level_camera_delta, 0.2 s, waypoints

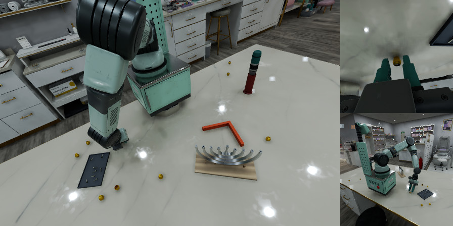R -310 541 421, -20 85 48, -93 0 -37, 26. Camera 1330, -10 68 72, 99 15 0

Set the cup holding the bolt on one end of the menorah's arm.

R498502504500500499500
